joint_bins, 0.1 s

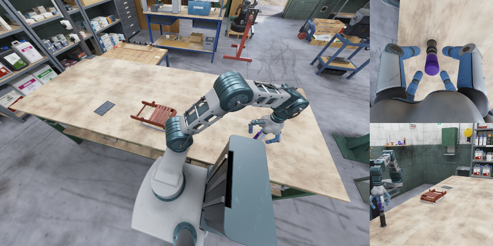R joints 92 64 34 81 0 66 -39, -354 -348 179, 1 1 -100, -45 -89 -1, 76, tips 0 -48 158, 47 0 157, 0 47 157, -48 0 157. Torso joints 576. Base. Head -75 54. Camera -41 92 778, 15 -57 -81, -97 -26 0

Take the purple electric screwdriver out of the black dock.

127 129 132 130 128 122 128 120 128 128 128 128 128 128 128 128 128 128 128 128 128 128 128 128 128 128
